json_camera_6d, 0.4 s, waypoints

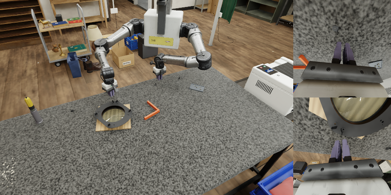R -252 -27 1311, 0 76 64, -69 46 -55, 7. L 103 -163 1525, 0 76 64, 88 -31 36, 9. Base. Camera 942, 0 -76 -65
{"right": {"position": [-0.252, -0.027, 1.311], "rotation": [0.721, 0.449, -0.528, -0.693, 0.463, -0.553], "gripper": 0.007}, "left": {"position": [0.103, -0.163, 1.525], "rotation": [-0.474, -0.566, 0.675, 0.881, -0.308, 0.360], "gripper": 0.009}, "base": [0.000, 0.000, 0.000]}

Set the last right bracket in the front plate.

{"right": {"position": [-0.252, -0.026, 1.311], "rotation": [0.721, 0.448, -0.528, -0.693, 0.462, -0.554], "gripper": 0.008}, "left": {"position": [0.071, -0.170, 1.559], "rotation": [-0.286, -0.618, 0.733, 0.958, -0.186, 0.217], "gripper": 0.010}, "base": [0.000, 0.000, 0.000]}
